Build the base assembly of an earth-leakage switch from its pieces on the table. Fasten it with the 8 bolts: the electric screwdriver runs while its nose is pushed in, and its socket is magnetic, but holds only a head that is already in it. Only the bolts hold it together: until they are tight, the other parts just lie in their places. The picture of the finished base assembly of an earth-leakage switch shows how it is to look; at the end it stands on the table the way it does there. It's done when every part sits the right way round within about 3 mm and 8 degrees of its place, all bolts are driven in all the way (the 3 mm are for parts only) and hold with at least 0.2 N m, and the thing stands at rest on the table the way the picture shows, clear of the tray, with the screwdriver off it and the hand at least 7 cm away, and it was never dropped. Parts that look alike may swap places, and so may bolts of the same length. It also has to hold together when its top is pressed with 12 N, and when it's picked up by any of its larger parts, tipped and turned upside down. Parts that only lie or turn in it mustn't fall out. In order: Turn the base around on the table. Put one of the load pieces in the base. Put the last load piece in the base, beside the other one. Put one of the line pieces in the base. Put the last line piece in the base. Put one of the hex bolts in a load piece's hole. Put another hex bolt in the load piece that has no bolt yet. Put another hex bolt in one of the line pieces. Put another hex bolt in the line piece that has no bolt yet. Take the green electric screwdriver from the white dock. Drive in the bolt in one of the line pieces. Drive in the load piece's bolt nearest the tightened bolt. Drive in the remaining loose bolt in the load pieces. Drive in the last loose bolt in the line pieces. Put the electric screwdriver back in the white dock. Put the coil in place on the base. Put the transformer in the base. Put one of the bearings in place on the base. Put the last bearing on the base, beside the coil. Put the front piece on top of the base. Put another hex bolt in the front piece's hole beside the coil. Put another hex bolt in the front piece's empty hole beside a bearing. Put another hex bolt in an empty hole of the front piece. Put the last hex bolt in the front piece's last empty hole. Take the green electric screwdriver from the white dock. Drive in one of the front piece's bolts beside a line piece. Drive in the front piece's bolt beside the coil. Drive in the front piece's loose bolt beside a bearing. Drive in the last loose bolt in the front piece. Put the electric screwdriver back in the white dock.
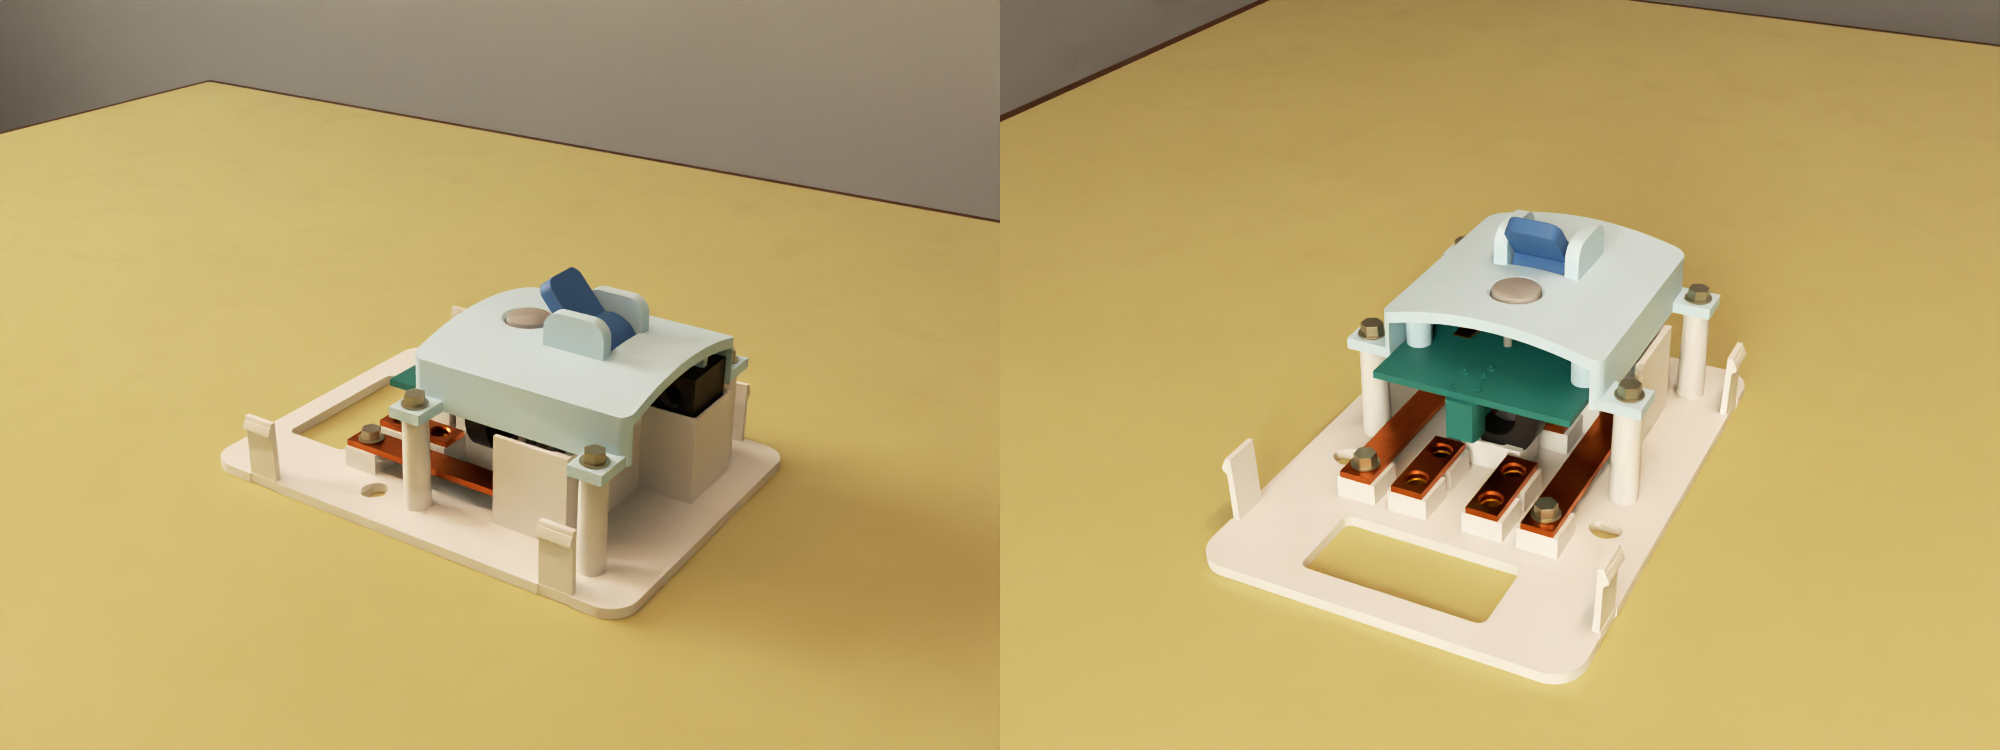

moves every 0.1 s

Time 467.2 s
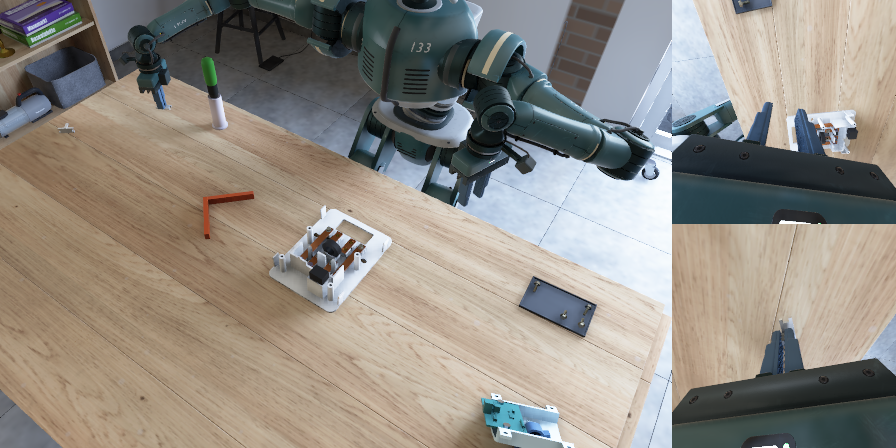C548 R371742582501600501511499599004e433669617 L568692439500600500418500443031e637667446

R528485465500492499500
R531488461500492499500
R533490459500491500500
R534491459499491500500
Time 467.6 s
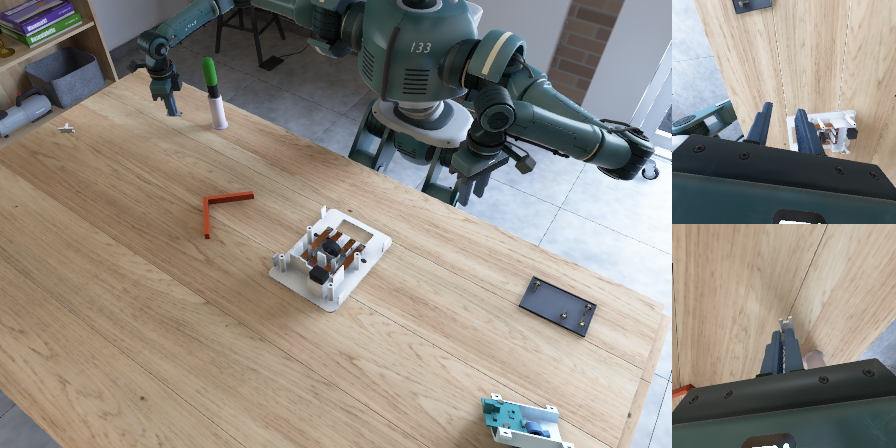C548 R384736565501600501498499600004e434668619 L568692439500600500418500443031e637667446

R534492460499491499500
R534493459499491499500
R533494458500491499500
R533494459500491499500
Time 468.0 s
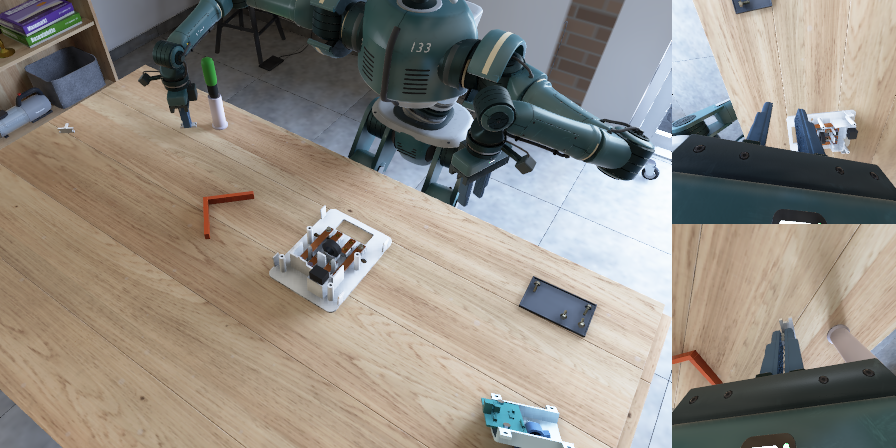C548 R399733548501600501485499599004e431667615 L568692439500600500418500443031e637667446

R533495459500491500500
R533496459499491500500
R533496459499491500500
R532496460499491499500
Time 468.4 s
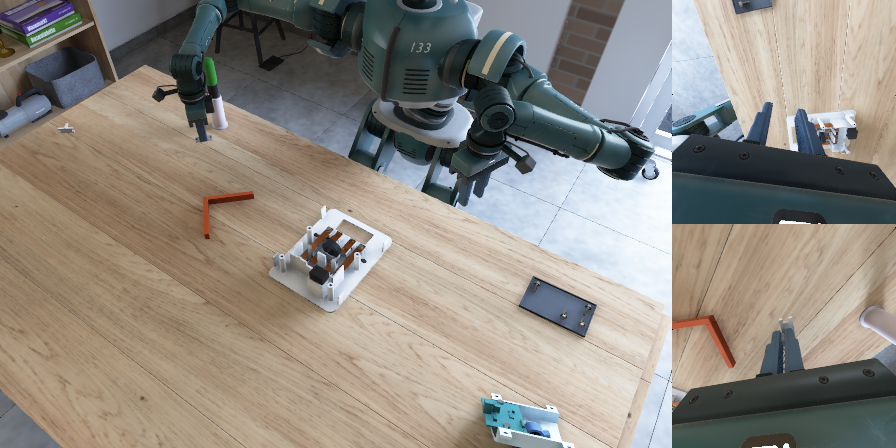C548 R413732531501600500472500596004e426666605 L568692439500600500418500443031e637667446

R533496460500491499500
R533497459500491500500e488492463
R533496459500491500500
R533496459499491500500
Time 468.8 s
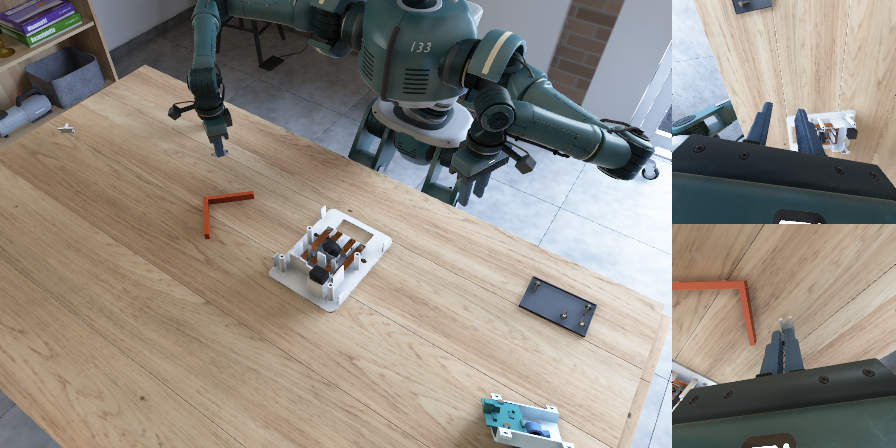C548 R427730514501600501460500592004e421663589 L568692439500600500418500443031e637667446

R533496459499492500500
R532496459499492500500e497493454
R532496459500491500500
R532497459500491500500
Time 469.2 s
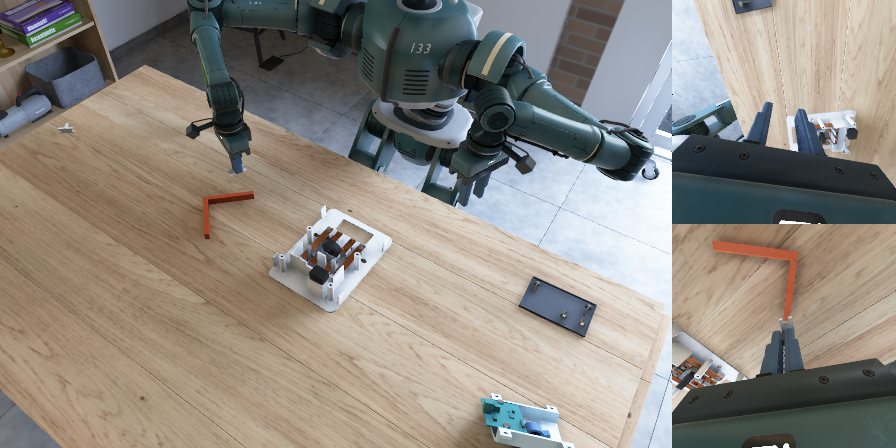C548 R441728497501600501448500586004e420660570 L568692439500600500418500443031e637668446

R533498459500491499500
R532499459499491500500
R532498459499491500500
R532499460499491500500e516497454
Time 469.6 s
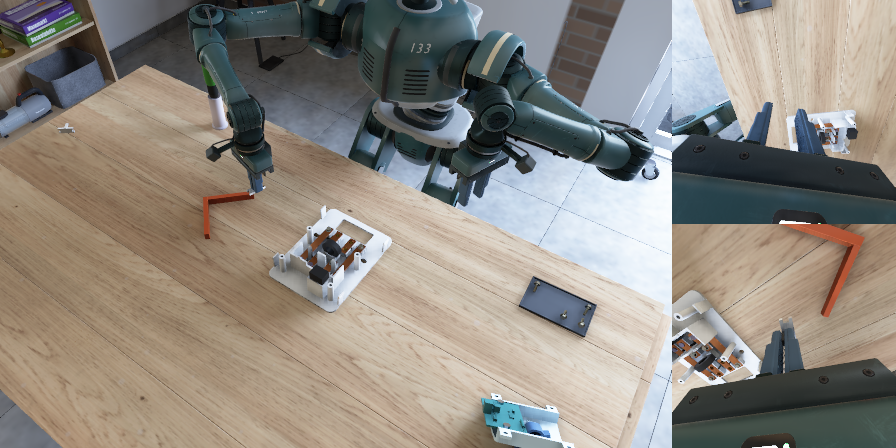C548 R455728480501600501438500578004e424660549 L568692439500600500418500443031e637667446

R532499459499491500500
R532500459499491500500
R533501459500491500500
R533503459499491500500
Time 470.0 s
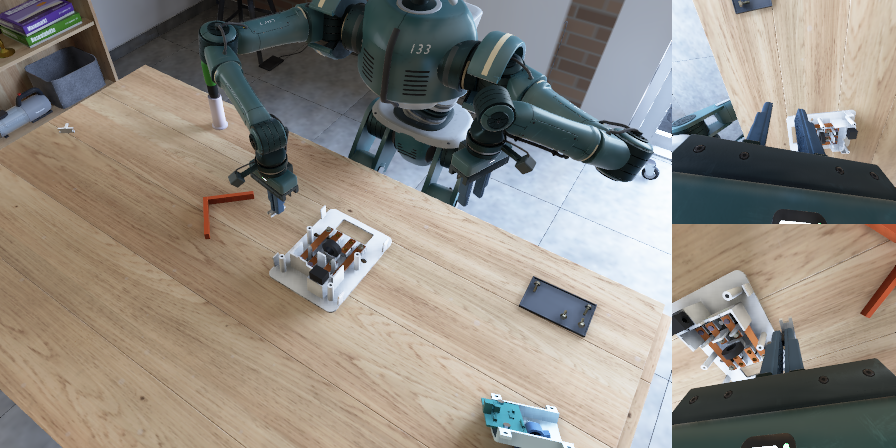C548 R469728462501600501428500569004e433660530 L568692439500600500418500443031e637668446

R533504460499491500500
R531506462499491500500
R526508467499493500500
R520511473499495500500
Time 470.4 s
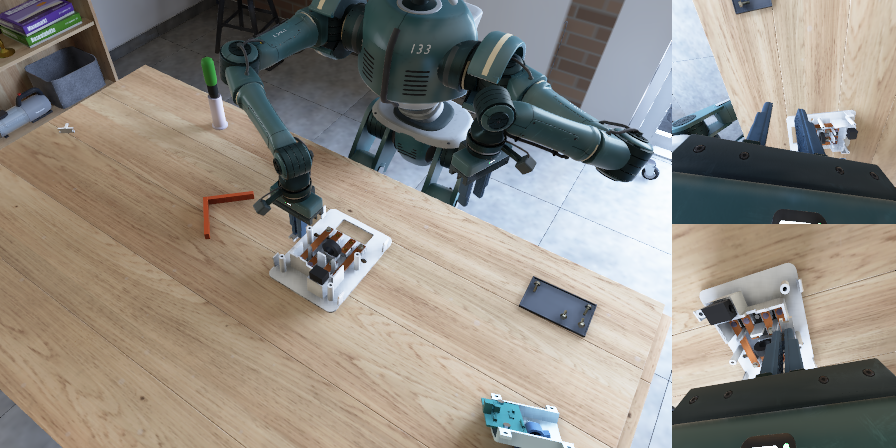C548 R481731447501600501420501560004e447664514 L568692439500600500418500443031e637668446

R513513482499496500500
R508513489
R504510495500499501500
R502507498
